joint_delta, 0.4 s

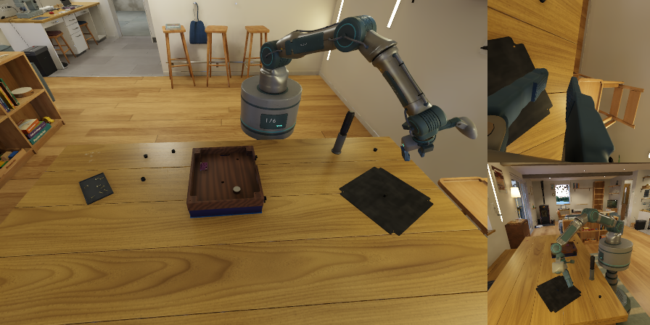R joints -32 61 63 46 60 10, 563 514 915, -28 56 -78, 15 83 54, 36. Torso joints 208. Base. Camera 1202 -250 1467, -74 7 -67, 7 100 2

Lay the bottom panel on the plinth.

R521528457371498404500 B500500500
